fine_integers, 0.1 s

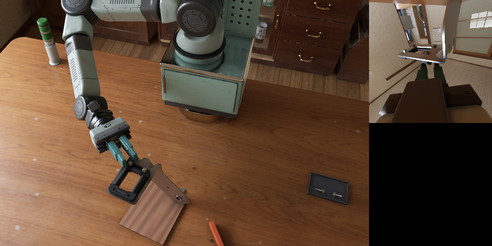R 431 -105 213, 65 76 7, -76 65 -2, 20. Camera 923 170 1002, -62 -16 -77, -26 96 1
43128,-10500,21304,-6574,13857,6790,1969

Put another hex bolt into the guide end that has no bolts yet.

43128,-10500,21551,-6573,13825,6784,1969
